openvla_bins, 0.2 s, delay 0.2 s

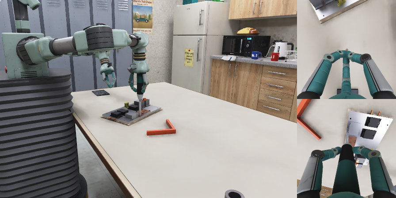R -40 -49 1131, 2 95 30, -54 -24 81, 27, tips 0 -22 146, 20 13 146, -15 9 146. L -252 -87 1468, 25 95 -20, -57 -2 -82, 0, tips 0 4 145, 4 -1 145, -5 -4 146. Base. Camera 421, 1 -96 -27

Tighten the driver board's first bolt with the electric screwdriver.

128 128 128 128 128 128 21 128 128 128 128 128 128 128 128 128 128 128 128 128 128 128 83 128 128 128 128 128 128 128 128 128 128 128 128
